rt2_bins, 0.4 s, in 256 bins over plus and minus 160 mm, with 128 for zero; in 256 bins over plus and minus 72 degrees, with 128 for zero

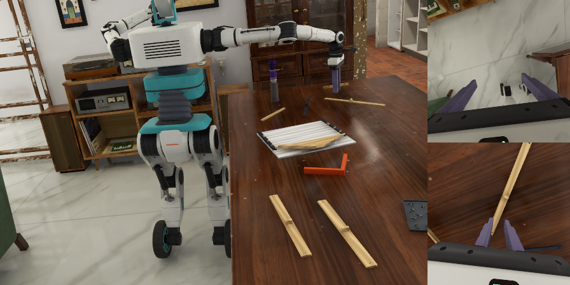R 215 -776 60, -1 0 -100, -94 35 1, 31. L 513 184 272, -1 0 -100, 0 -100 0, 128. Base. Camera -1865 -562 663, 91 20 -37, 16 -98 -13

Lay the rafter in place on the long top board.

0 161 138 128 128 128 133 193 120 149 128 128 128 133 0 127 128 137
